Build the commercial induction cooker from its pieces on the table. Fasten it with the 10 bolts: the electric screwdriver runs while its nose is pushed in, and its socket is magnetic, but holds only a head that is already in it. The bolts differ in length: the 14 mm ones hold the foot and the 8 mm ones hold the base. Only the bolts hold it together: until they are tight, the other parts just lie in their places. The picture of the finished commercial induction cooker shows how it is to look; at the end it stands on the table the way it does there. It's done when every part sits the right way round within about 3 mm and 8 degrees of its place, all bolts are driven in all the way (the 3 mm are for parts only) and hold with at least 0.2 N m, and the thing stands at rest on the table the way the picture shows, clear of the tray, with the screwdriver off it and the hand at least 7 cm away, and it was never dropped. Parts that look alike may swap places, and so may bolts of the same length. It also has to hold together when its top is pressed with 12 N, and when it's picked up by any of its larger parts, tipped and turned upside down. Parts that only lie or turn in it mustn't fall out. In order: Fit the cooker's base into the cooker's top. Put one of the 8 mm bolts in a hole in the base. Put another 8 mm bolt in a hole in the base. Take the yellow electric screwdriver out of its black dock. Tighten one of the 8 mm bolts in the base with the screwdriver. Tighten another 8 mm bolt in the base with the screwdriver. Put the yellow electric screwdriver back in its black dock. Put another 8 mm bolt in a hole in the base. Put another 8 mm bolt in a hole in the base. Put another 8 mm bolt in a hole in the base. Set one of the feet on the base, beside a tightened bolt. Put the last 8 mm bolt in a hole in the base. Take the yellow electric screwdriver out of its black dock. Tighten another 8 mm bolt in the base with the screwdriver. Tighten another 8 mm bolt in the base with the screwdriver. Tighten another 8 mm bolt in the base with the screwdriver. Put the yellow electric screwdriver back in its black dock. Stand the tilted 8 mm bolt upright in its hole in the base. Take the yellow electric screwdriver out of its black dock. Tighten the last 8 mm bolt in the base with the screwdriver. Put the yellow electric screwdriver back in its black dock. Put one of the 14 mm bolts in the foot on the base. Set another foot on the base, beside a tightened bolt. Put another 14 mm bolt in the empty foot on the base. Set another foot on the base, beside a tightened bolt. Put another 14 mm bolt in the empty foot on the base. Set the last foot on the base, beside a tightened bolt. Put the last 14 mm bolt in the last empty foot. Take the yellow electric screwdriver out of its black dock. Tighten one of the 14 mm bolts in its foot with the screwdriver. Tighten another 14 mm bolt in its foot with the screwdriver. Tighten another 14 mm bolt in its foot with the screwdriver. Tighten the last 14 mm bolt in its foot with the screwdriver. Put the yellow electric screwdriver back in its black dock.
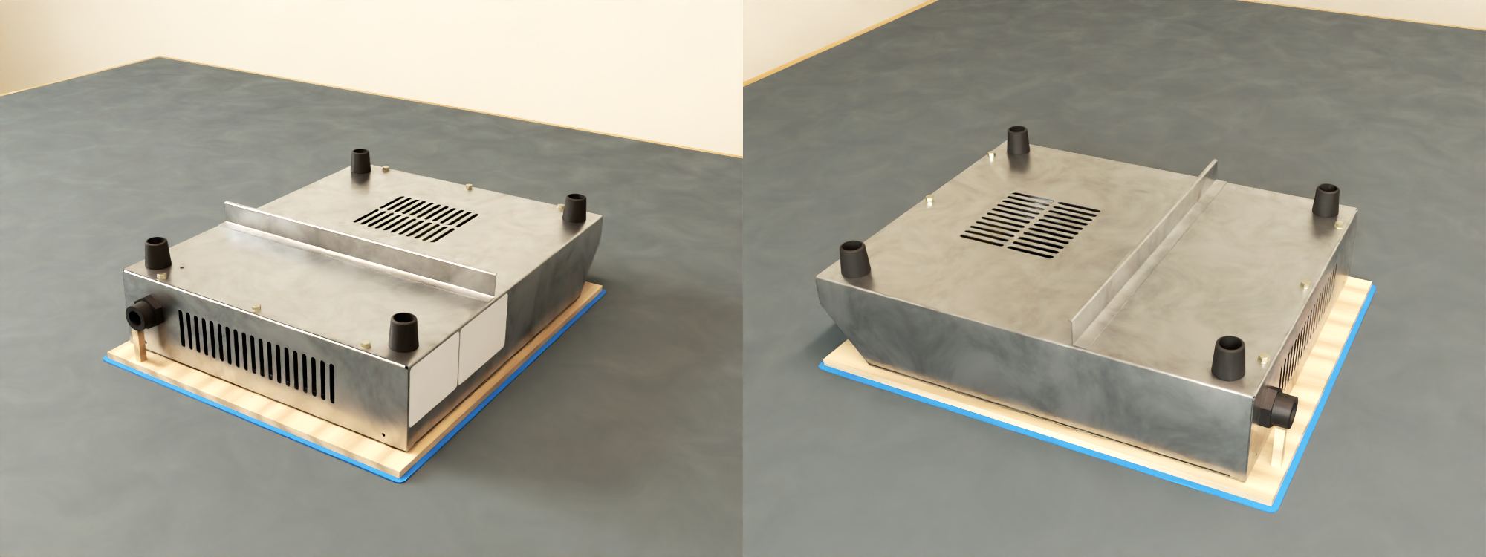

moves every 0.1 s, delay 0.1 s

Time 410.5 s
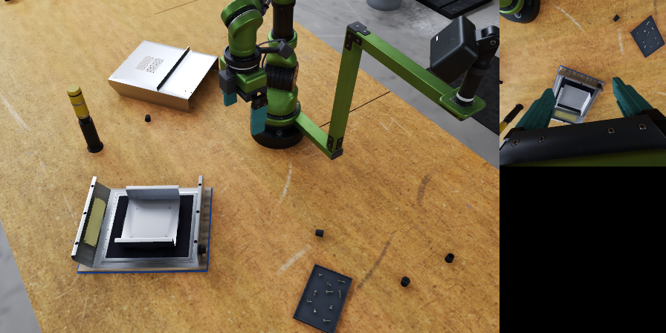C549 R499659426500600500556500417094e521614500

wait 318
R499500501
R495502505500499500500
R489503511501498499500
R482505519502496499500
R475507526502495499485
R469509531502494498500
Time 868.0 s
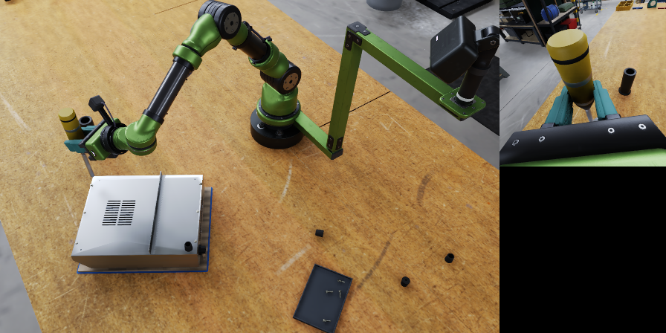C549 R398689439417541539542500591036e486631474

hold
hold
hold
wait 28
R498499497
R495500492
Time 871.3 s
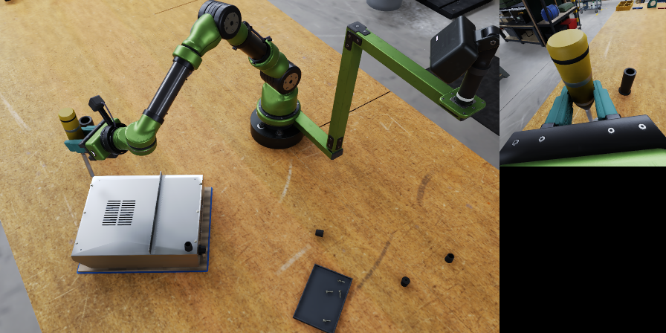C549 R398689439417541539542500591036e486631474

R495503492
R497506496
R499508499
R500509499
R500508499
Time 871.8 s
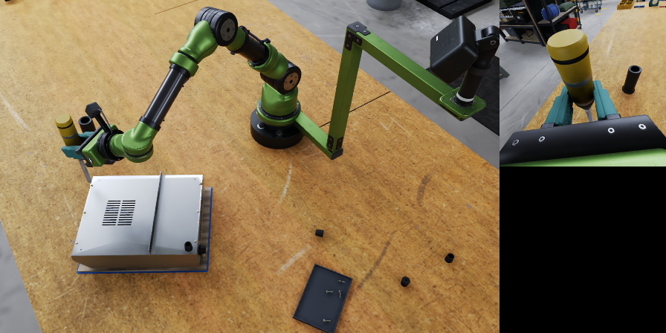C549 R396692436417541539542500591036e484634471

R500506500
R500504500
R501503500
R501503499
R502505499
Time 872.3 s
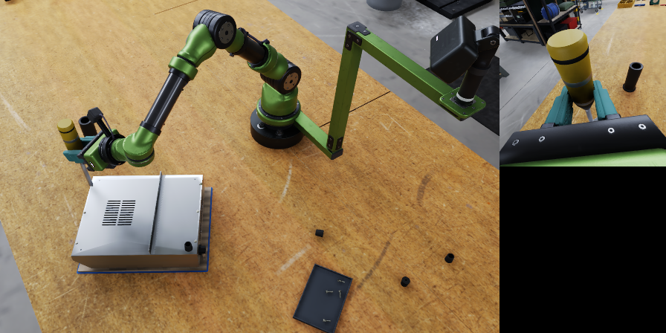C549 R396695436417541539542500591036e483635471

hold
hold
R500503500
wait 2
R500502500
R500500500
R499498500
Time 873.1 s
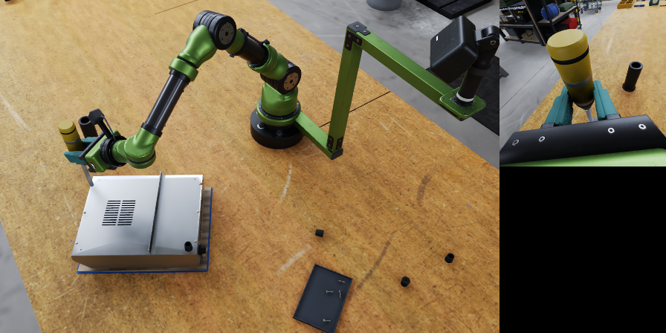C549 R397695436417540539542499591036e483635470

hold
R500499501
hold
R501499500
hold
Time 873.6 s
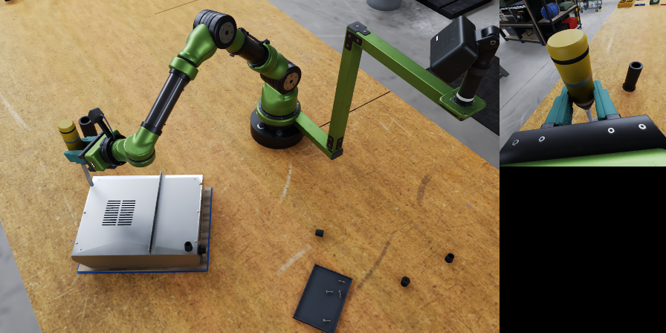C549 R397695436417541539542500591036e483635471

hold
R500499500
hold
hold
hold
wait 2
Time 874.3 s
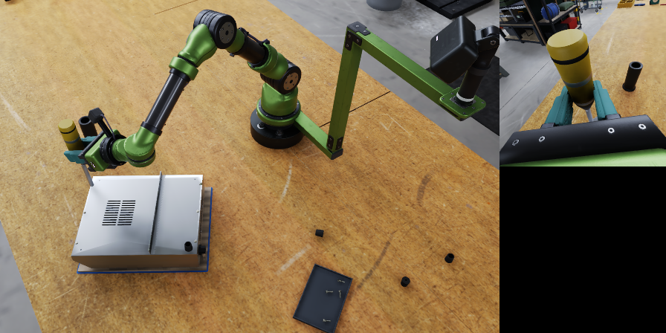C549 R397695436417541539542500591036e483635470

hold
hold
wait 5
R500500499
R501502499
R501503499
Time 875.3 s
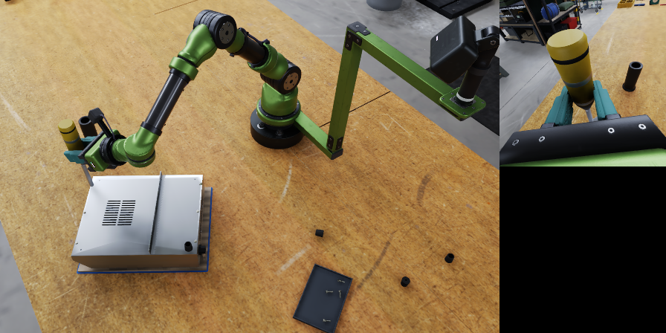C549 R397695436417540539542500591036e483635470

R501504500e496501503
R501505500
hold
hold
hold
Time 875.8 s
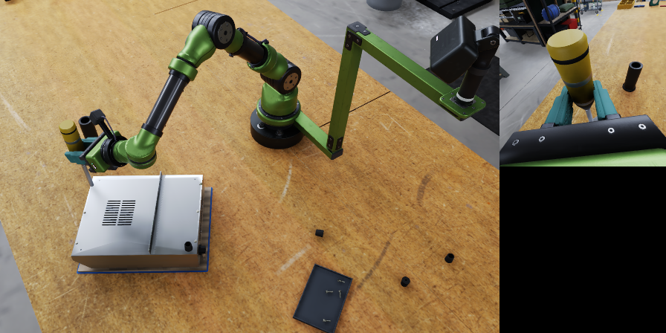C549 R397695436417540539542500591036e482635471

hold
R500505500
hold
hold
R501505499
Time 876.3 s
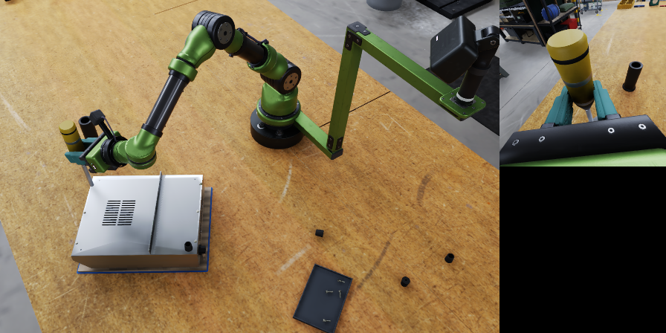C549 R397696436417540539542500591036e482635471

hold
hold
hold
hold
hold
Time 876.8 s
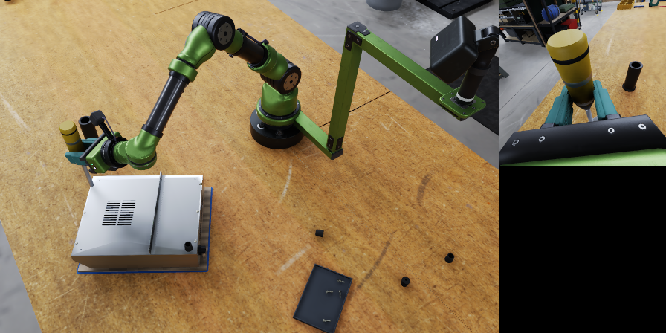C549 R397696436417539539542499591036e482636470

hold
hold
hold
hold
hold
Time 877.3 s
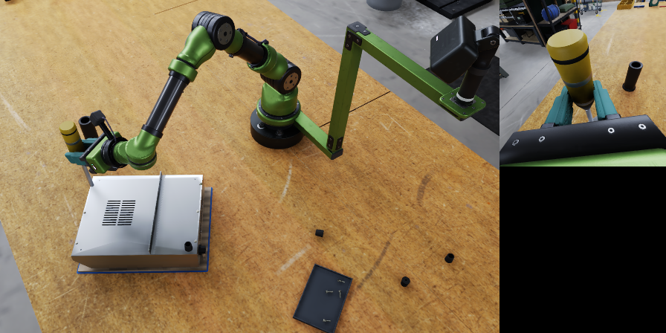C549 R397696436417539539542499591036e482636470

hold
hold
R501505500
hold
hold
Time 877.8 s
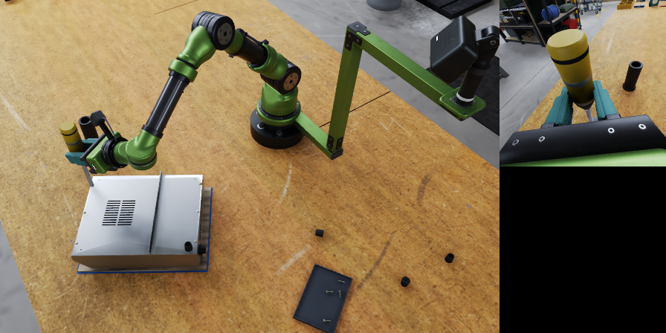C549 R397696436417539539542500591036e482636470

hold
hold
hold
R500505499
hold
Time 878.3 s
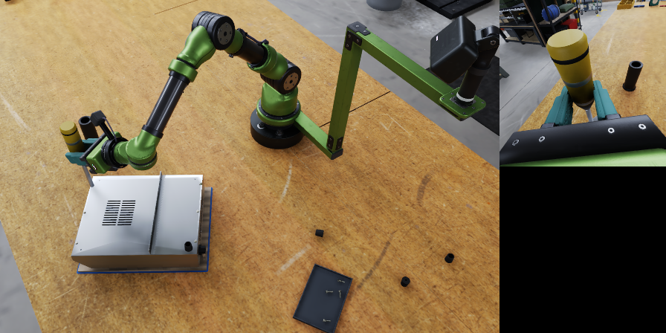C549 R397696436417539539542500591036e482636470

R500505500
hold
hold
hold
hold
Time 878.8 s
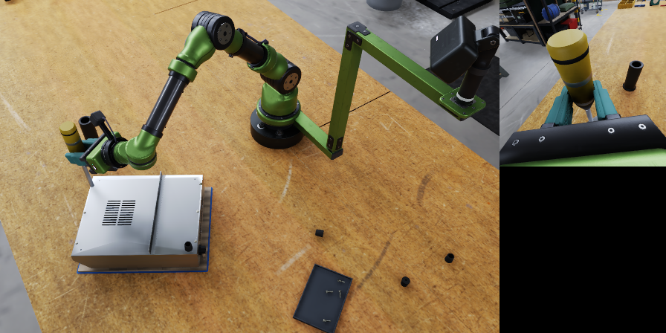C549 R397696436417540539542499591036e482636470

hold
hold
hold
hold
hold
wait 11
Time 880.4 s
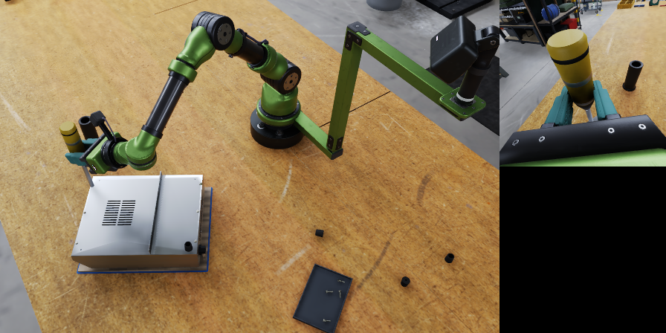C549 R397697436417540539542499591036e482636470

hold
hold
hold
hold
hold
hold
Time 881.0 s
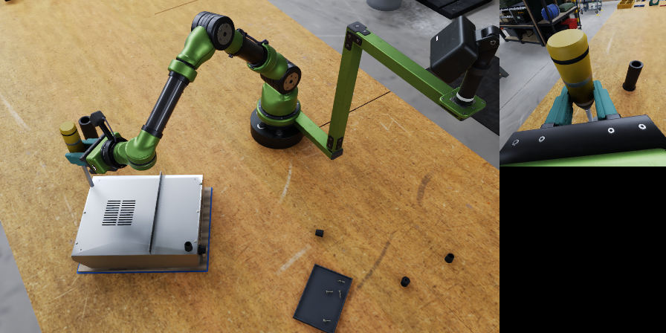C549 R397697436417540539542499591036e482636470

hold
hold
hold
hold
hold
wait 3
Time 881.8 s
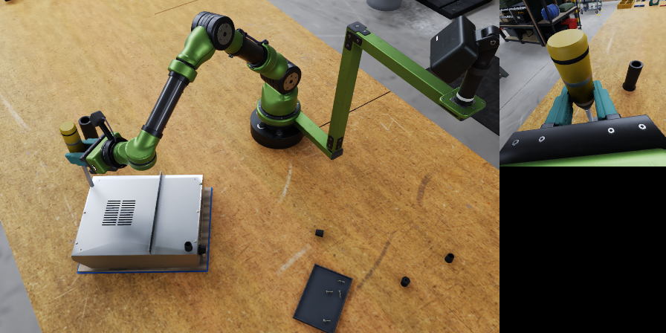C549 R397697436417540539542499591036e482636470

hold
hold
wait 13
R500503500
R500501500
R500498500
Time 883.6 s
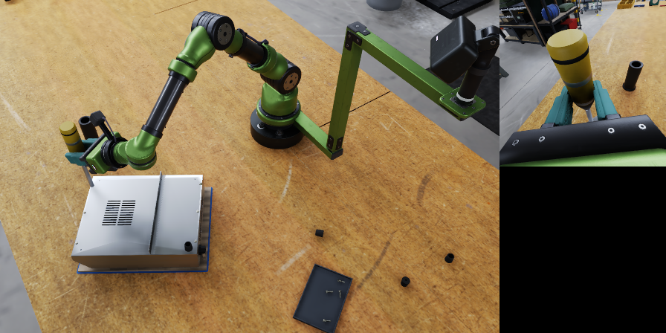C549 R397696436417540539542499591036e482636470

R500494501
R500490500
R500485499
R499487498500499500500
R499489494500497500500
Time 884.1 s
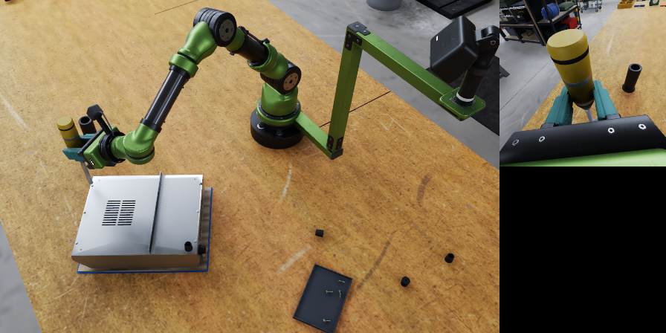C549 R397692436417541538542500591036e483634472

R500491487500496500500
R500493479500494500500
R500494474500492500500
R500494471500490501500
R501496471500490501500
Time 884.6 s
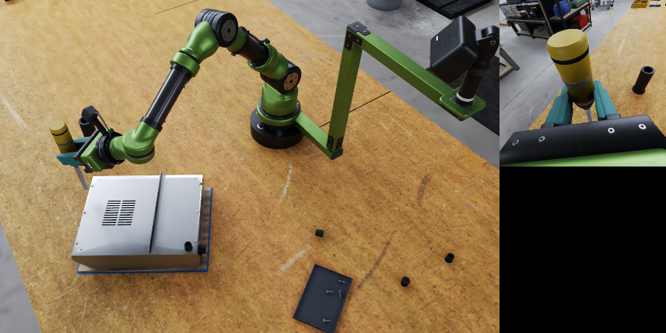C549 R397688424413541527530500595036e484634470

R502499477500493500500
R502501485500495500500
R501503492
R501503497
hold
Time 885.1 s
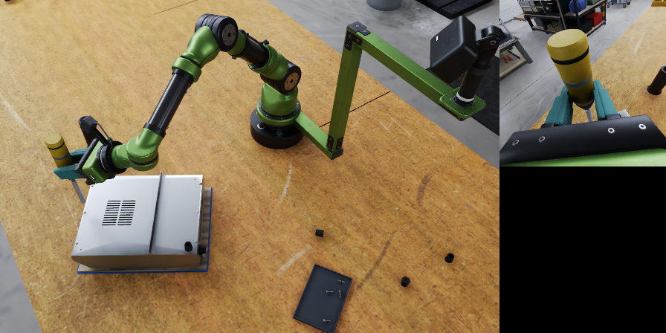C549 R397689417411541520522500598036e484636468

hold
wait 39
R499499496
R498500492
R499502492
R499505496
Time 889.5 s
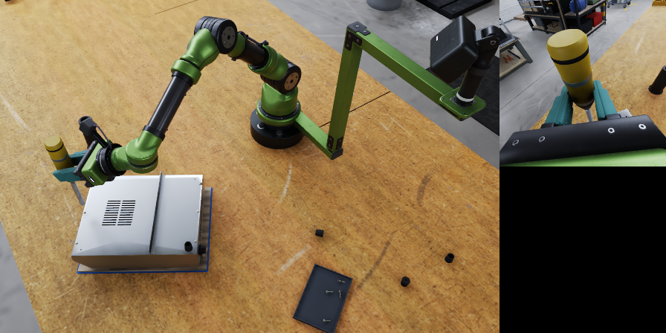C549 R397689415411541520522500598036e484637467

R500507499
R500508500
R500507499
R500506499
R500504500
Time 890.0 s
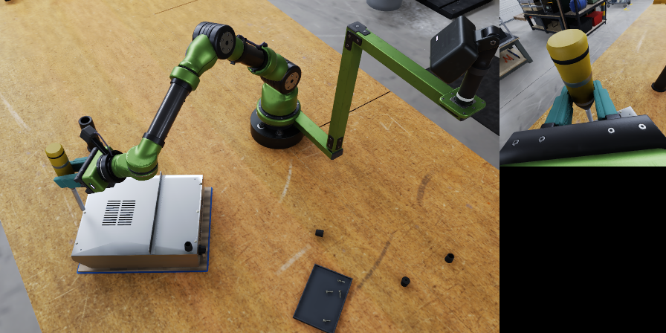C549 R397693414411541520522500597036e483639465

R500502500
hold
R501500500
R501500500
hold
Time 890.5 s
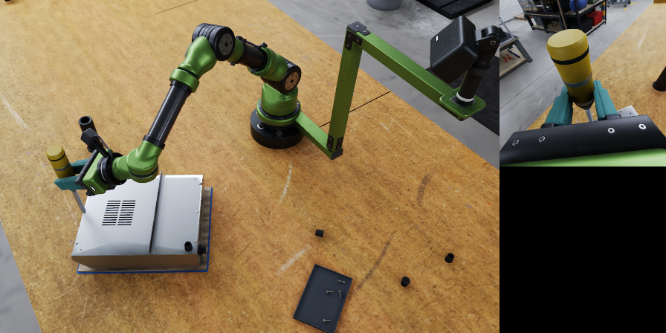C549 R397694414411541520522500597036e483639465

hold
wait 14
R499499499
hold
R500501500
hold
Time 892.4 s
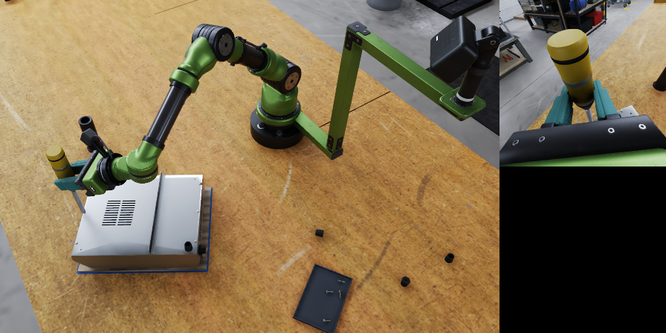C549 R397694414411541520522500597036e482639465

R500501500
hold
hold
hold
R500500500
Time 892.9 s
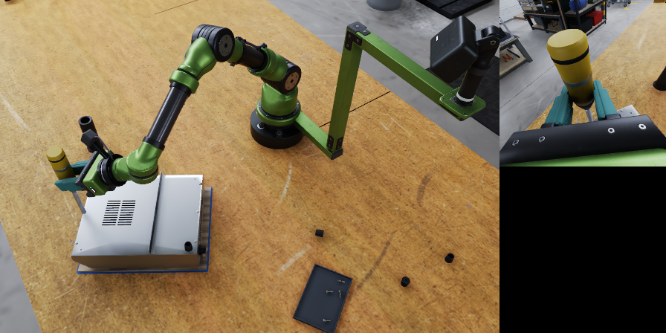C549 R397695414411541520522500597036e482640465

hold
hold
hold
hold
hold
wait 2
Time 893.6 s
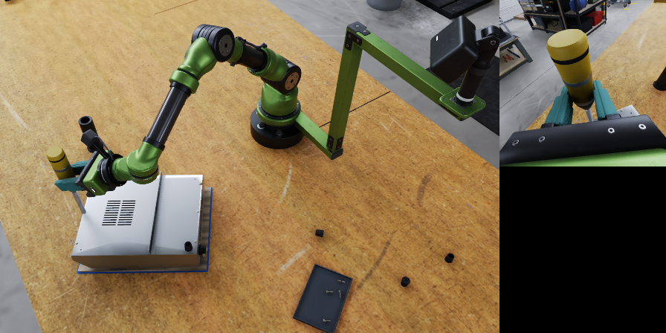C549 R397695414411541520522500598036e482640465

hold
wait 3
R501501500
hold
R501503499
R501504499
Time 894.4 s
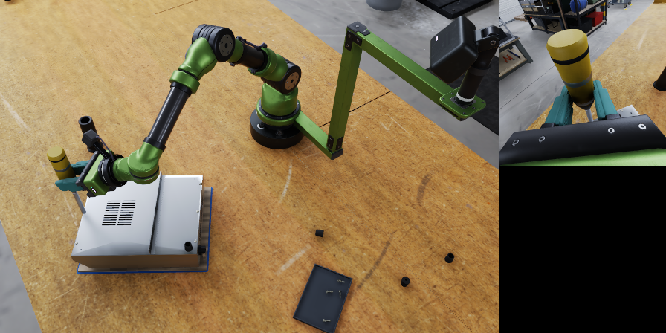C549 R397695414411540520522500597036e482640464

R501505499
R501505500
hold
R500504500
hold
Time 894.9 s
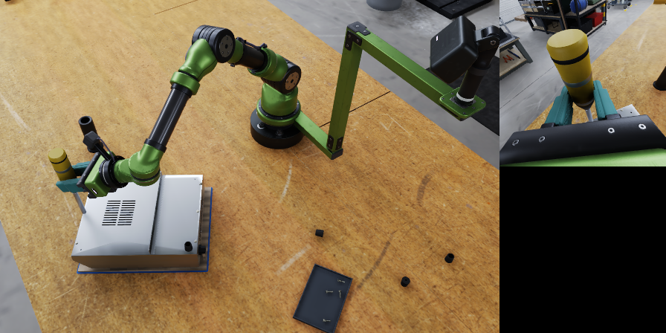C549 R397696414411540521522500598036e483640464

hold
R501504500
hold
hold
hold
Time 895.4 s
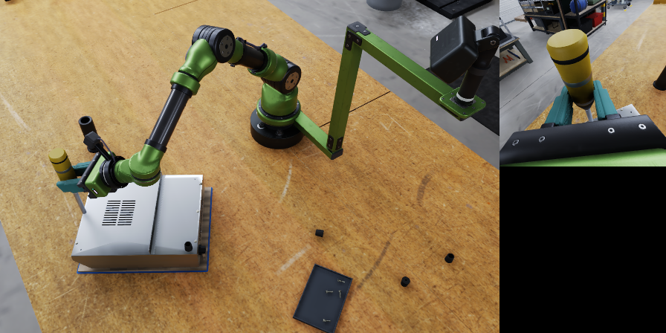C549 R397696414411540521522500597036e483640464

hold
hold
hold
hold
hold
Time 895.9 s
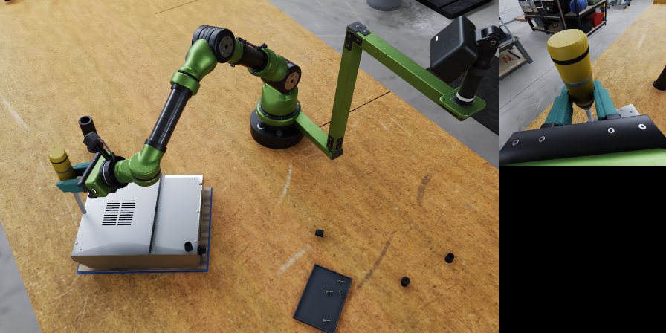C549 R397696414411540521522500597036e483640464

R500504499
hold
R501504500
R501504500
R500504499
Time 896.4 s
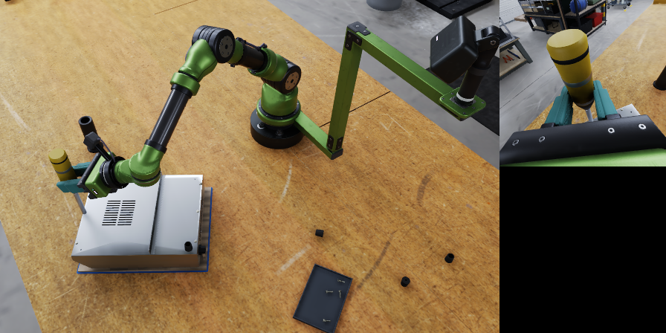C549 R397696414411540521522500597036e483640464

hold
R500505500
hold
hold
hold
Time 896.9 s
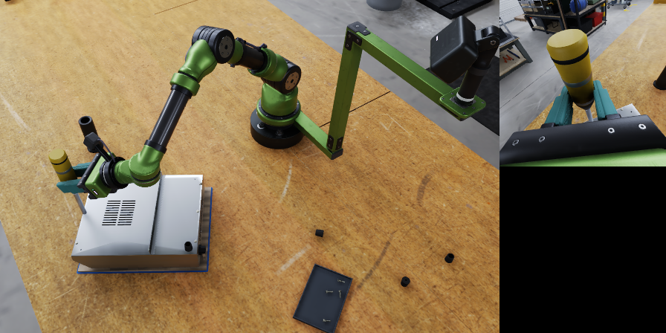C549 R397696414411540521522500597036e482640464

R501504500
hold
hold
R500504499e495502503
hold
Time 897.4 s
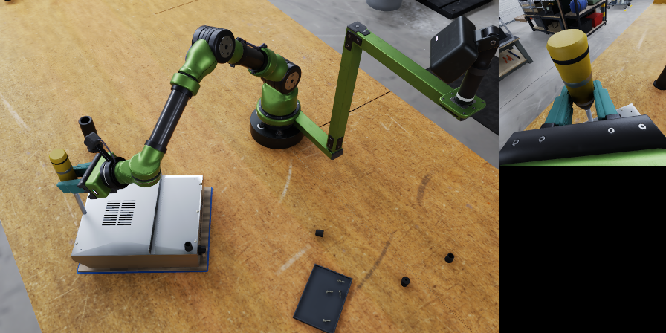C549 R397696414411540521522500597036e483640464

hold
hold
R501504500
hold
hold
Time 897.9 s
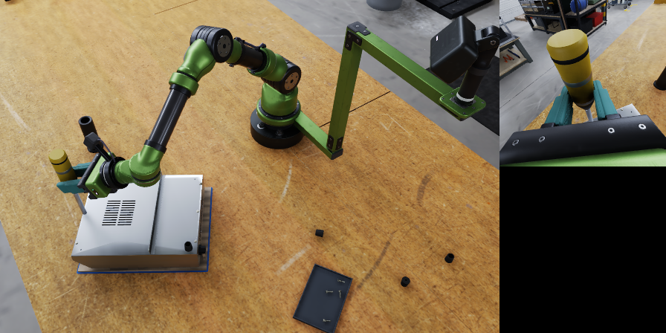C549 R397697414411540520522500598036e481640465

hold
hold
hold
hold
hold
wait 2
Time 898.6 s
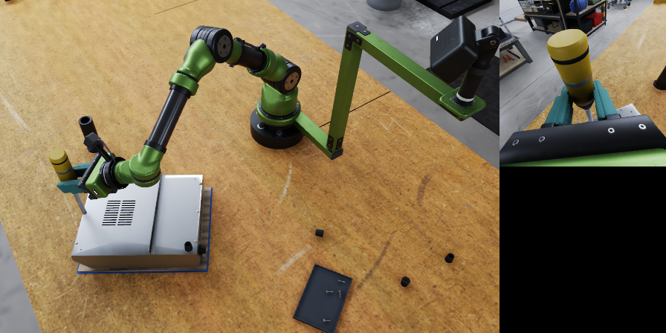C549 R397697414411540521522500597036e481640464

hold
hold
hold
hold
hold
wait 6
